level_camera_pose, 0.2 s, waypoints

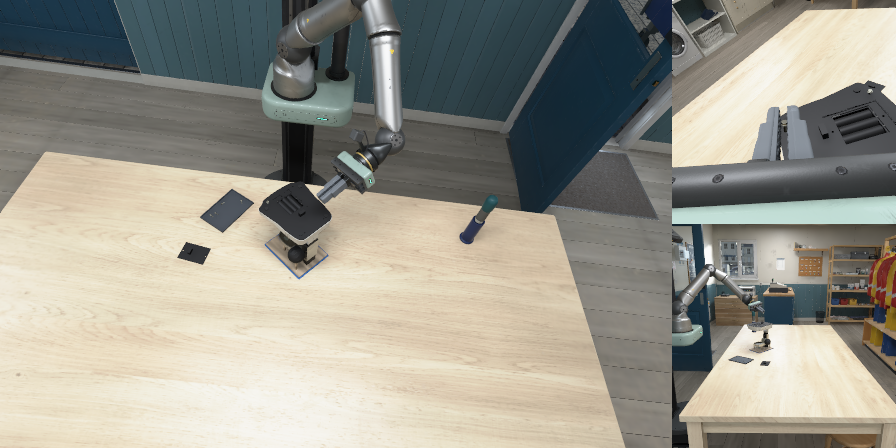R 39 738 594, -72 33 -61, -58 19 79, 6. Base. Camera 1788, 8 82 57, 100 -9 0
R510684398428533439442519579006 B500500500

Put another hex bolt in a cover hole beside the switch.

R512693397426522437436504577000
